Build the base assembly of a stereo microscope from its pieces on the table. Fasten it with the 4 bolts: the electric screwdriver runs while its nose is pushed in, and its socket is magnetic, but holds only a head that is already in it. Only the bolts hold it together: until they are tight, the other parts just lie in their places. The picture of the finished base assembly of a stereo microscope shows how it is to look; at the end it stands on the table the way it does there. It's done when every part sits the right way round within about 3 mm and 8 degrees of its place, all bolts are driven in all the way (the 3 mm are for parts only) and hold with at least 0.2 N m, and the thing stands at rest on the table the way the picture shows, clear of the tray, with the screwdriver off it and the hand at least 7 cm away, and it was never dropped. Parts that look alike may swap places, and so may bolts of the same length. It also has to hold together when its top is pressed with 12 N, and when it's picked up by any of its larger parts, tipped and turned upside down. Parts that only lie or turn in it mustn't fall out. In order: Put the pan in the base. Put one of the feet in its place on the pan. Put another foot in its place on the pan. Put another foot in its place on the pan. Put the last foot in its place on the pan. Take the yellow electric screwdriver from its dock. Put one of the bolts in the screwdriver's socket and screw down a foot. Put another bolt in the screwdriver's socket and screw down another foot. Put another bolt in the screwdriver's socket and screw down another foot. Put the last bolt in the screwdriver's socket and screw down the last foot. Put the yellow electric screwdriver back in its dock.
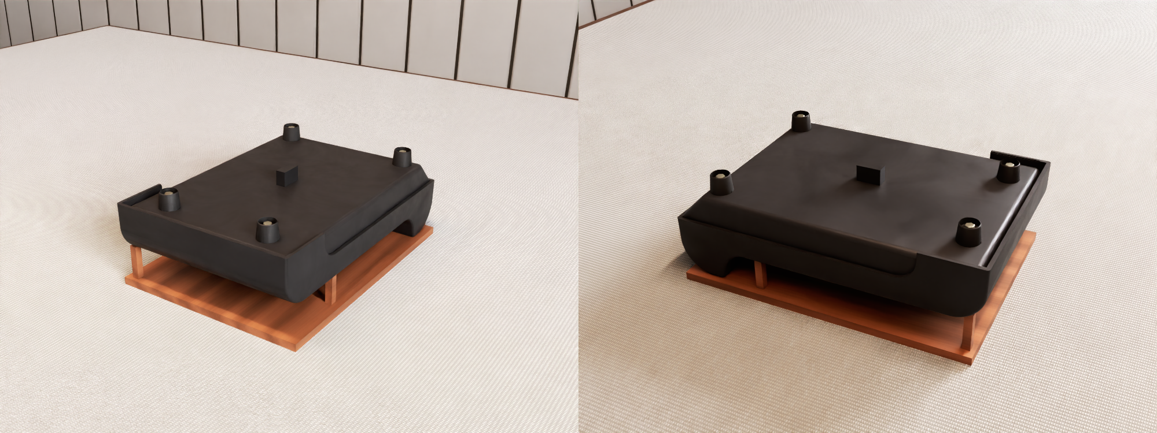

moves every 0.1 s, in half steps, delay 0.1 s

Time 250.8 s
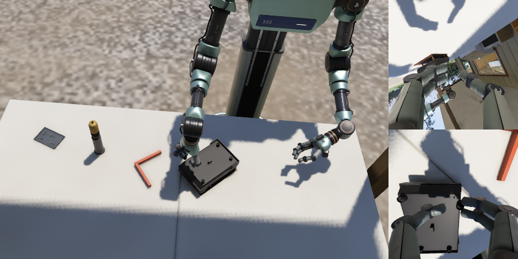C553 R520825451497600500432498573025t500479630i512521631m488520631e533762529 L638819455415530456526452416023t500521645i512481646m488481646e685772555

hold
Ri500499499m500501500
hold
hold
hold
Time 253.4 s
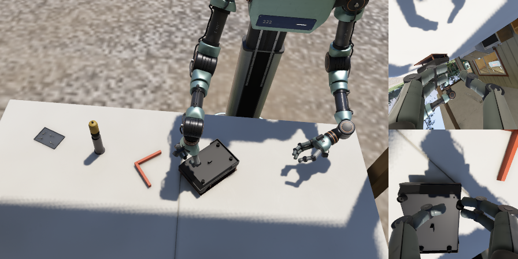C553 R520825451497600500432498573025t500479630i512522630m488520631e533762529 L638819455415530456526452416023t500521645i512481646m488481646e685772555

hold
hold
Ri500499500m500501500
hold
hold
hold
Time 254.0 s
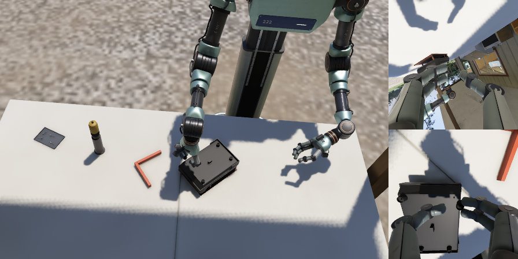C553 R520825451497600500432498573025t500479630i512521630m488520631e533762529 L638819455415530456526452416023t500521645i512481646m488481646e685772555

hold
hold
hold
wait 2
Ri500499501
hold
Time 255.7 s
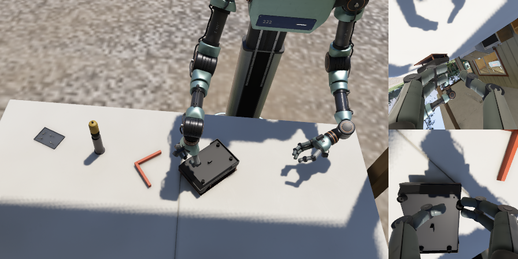C553 R520825451497600500432498573025t500479630i512521630m488520631e533762529 L638819455415530456526452416023t500521645i512481646m488481646e685772555

Rm500499499
hold
hold
Ri500501501
hold
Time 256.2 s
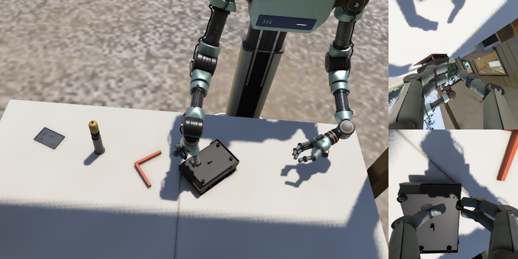C553 R520825451497600500432498573024t500479630i512521630m488520631e533762529 L638819455415530456526452416023t500521645i512481646m488481646e685772555

hold
hold
hold
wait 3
Rm500501500
hold
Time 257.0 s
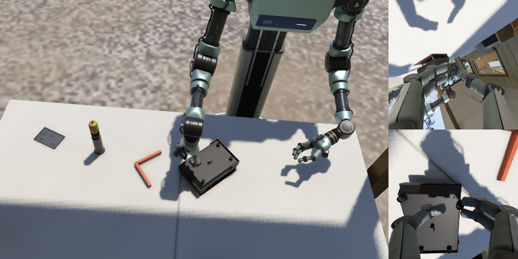C553 R520825451497600500432498573025t500479630i512522631m488519631e533762529 L638819455415530456526452416023t500521645i512481646m488481646e685772555

hold
hold
hold
Ri500499499
hold
hold
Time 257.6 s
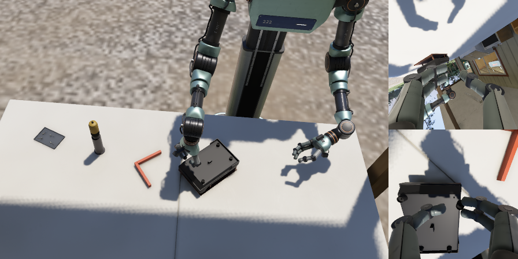C553 R520825451497600500432498573025t500479630i512521631m488520630e533762529 L638819455415530456526452416023t500521645i512481646m488481646e685772555

hold
hold
hold
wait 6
Ri500500501
hold
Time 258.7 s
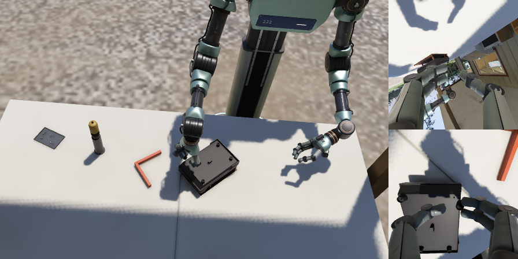C553 R520825451497600500432498573024t500479630i512521630m488520630e533762529 L638819455415530456526452416023t500521645i512481646m488481646e685772555

hold
hold
hold
Rm500501501
Ri500499499
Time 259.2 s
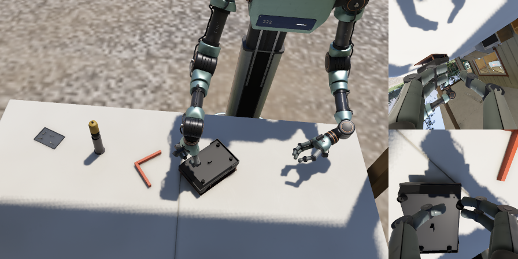C553 R520825451497600500432498573025t500479630i512521631m488520630e533762529 L638819455415530456526452416023t500521645i512481646m488481646e685772555

hold
hold
hold
hold
hold
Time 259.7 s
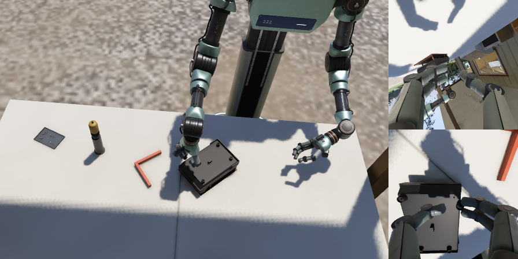C553 R520825451497600500432498573025t500479630i512521630m488521631e533762529 L638819455415530456526452416023t500521645i512481646m488481646e685772555

Rm500499499
hold
hold
hold
hold
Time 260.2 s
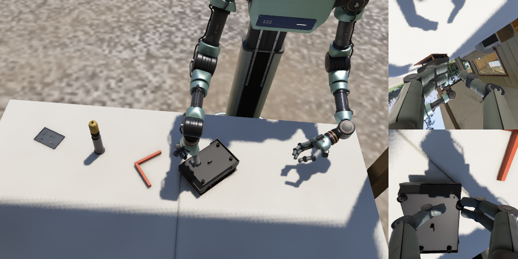C553 R520825451497600500432498573024t500479630i512521630m488520631e533762529 L638819455415530456526452416023t500521645i512481646m488481646e685772555

Ri500501500
hold
Rm500499499
hold
hold
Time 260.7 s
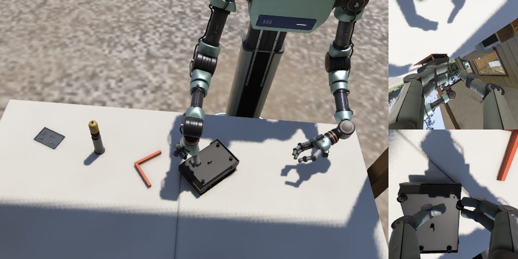C553 R520825451497600500432498573025t500479630i512521630m488520630e533762529 L638819455415530456526452416023t500521645i512481646m488481646e685772555

hold
Rm500500501
hold
Ri500500501
Ri500499501
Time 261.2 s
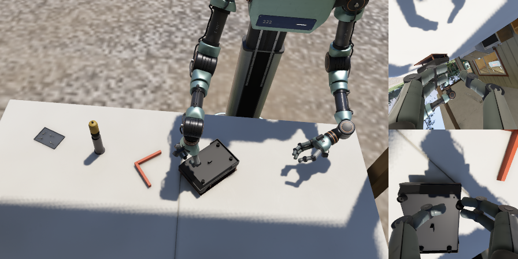C553 R520825451497600500432498573024t500479630i512522630m488519630e533762529 L638819455415530456526452416023t500521645i512481646m488481646e685772555

Rm500501500
Ri500499500
hold
hold
Ri500499499
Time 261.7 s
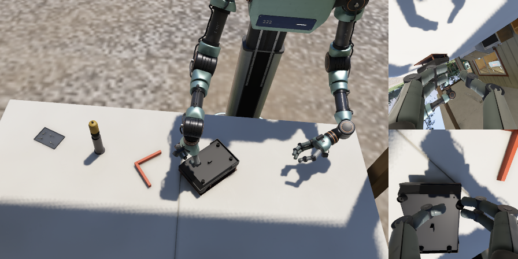C553 R520825451497600500432498573024t500479630i512521631m488520630e533762529 L638819455415530456526452416023t500521645i512481646m488481646e685772555

hold
hold
Ri500500499
hold
hold
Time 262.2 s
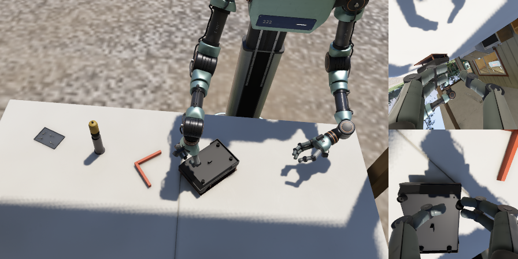C553 R520825451497600500432498573024t500479630i512521631m488520630e533762529 L638819455415530456526452416023t500521645i512481646m488481646e685772555

hold
hold
Rm500501501
hold
hold
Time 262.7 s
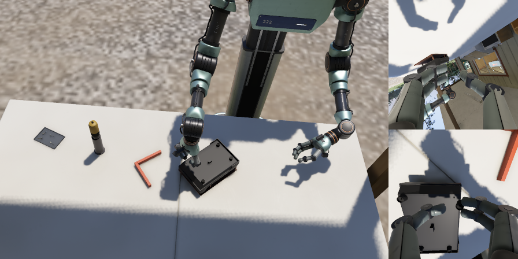C553 R520825451497600500432498573024t500479630i512521630m488520630e533762529 L638819455415530456526452416023t500521645i512481646m488481646e685772555

hold
hold
Ri500500501
hold
Rm500500499
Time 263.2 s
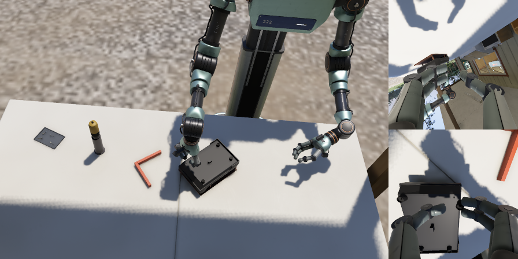C553 R520825451497600500432498573025t500479630i512521630m488521631e533762529 L638819455415530456526452416023t500521645i512481646m488481646e685772555

hold
hold
hold
hold
hold
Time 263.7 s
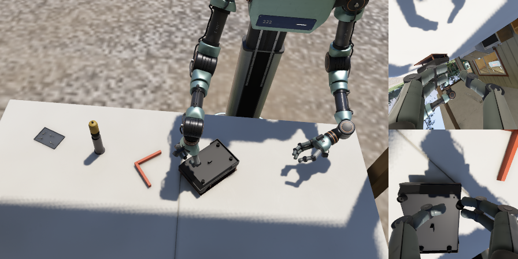C553 R520825451497600500432498573025t500479630i512521631m488520630e533762529 L638819455415530456526452416023t500521645i512481646m488481646e685772555

hold
hold
Ri500499499
hold
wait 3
Rm500500501
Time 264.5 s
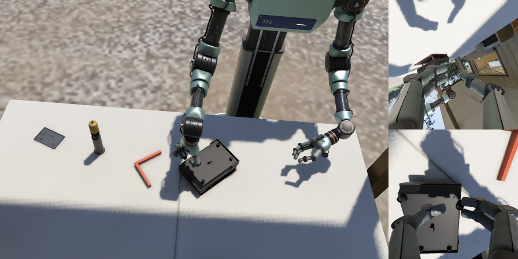C553 R520825451497600500432498573024t500479630i512521630m488520630e533762529 L638819455415530456526452416023t500521645i512481646m488481646e685772555

hold
hold
hold
hold
Rm500500499
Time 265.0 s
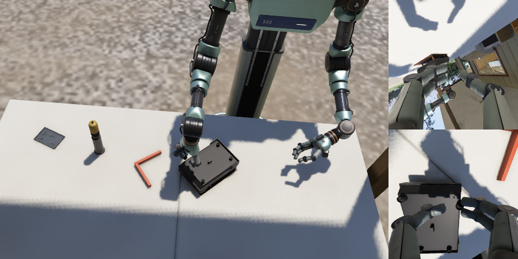C553 R520825451497600500432498573024t500479630i512521630m488520631e533762529 L638819455415530456526452416023t500521645i512481646m488481646e685772555

Ri500501500
hold
hold
hold
hold
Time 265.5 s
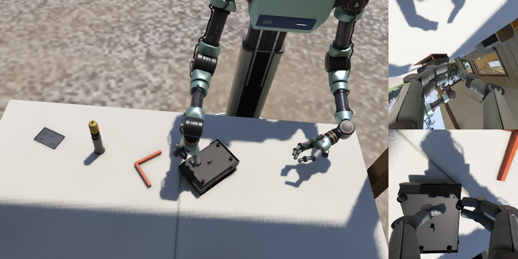C553 R520825451497600500432498573025t500479630i512522630m488520630e533762529 L638819455415530456526452416023t500521645i512481646m488481646e685772555

hold
hold
Ri500499501
hold
Rm500500501
Ri500499500
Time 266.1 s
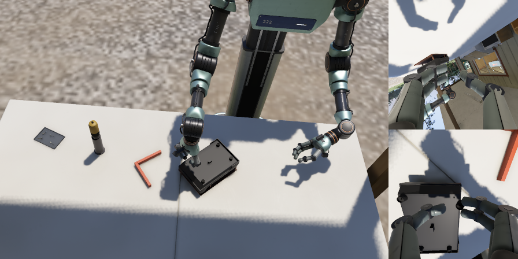C553 R520825451497600500432498573025t500479630i512522631m488520630e533762529 L638819455415530456526452416023t500521645i512481646m488481646e685772555

hold
hold
Ri500499499m500501500
hold
hold
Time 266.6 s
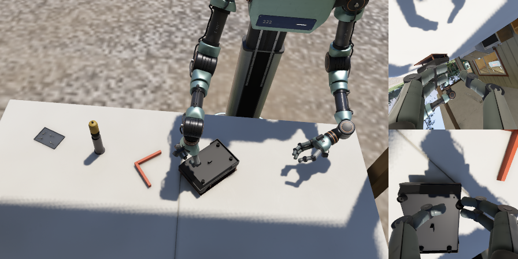C553 R520825451497600500432498573024t500479630i512521631m488520631e533762529 L638819455415530456526452416023t500521645i512481646m488481646e685772555

hold
hold
hold
hold
hold
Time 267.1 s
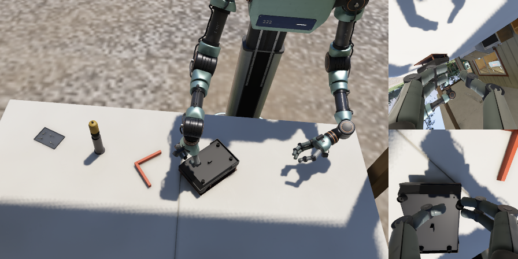C553 R520825451497600500432498573024t500479630i512521631m488520631e533762529 L638819455415530456526452416023t500521645i512481646m488481646e685772555

hold
hold
Ri500501500
hold
hold
hold
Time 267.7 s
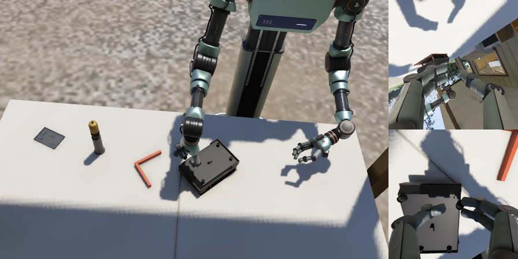C553 R520825451497600500432498573025t500479630i512521631m488520631e533762529 L638819455415530456526452416023t500521645i512481646m488481646e685772555

Rm500500499
hold
hold
hold
Ri500499499
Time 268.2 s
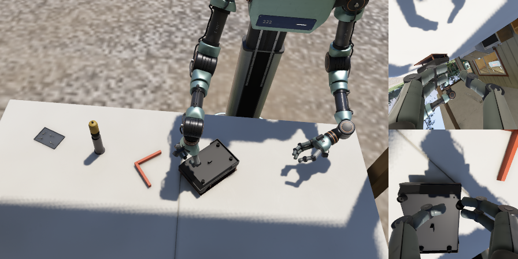C553 R520825451497600500432498573025t500479630i512522631m488520630e533762529 L638819455415530456526452416023t500521645i512481646m488481646e685772555

hold
Rm500500501
Ri500499500
hold
hold
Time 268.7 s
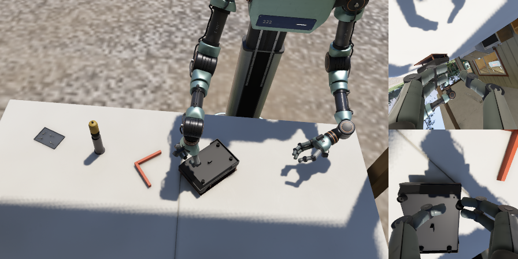C553 R520825451497600500432498573024t500479630i512521630m488520631e533762529 L638819455415530456526452416023t500521645i512481646m488481646e685772555

hold
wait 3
Rm500501500
hold
Ri500500501
hold
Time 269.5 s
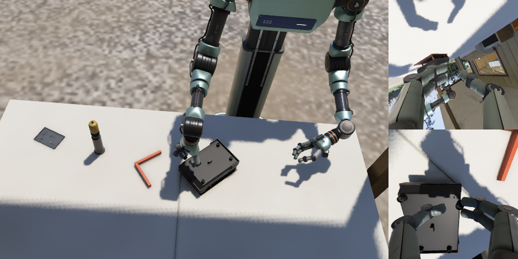C553 R520825451497600500432498573024t500479630i512521630m488520631e533762529 L638819455415530456526452416023t500521645i512481646m488481646e685772555

hold
hold
hold
Ri500500499
hold
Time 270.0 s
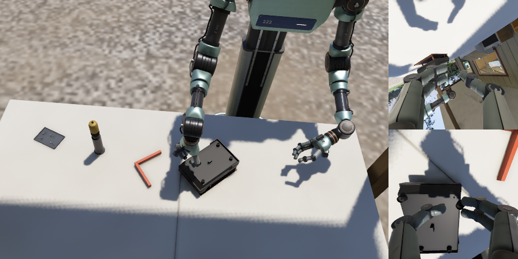C553 R520825451497600500432498573025t500479630i512521631m488520631e533762529 L638819455415530456526452416023t500521645i512481646m488481646e685772555

hold
hold
Ri500499500
hold
hold
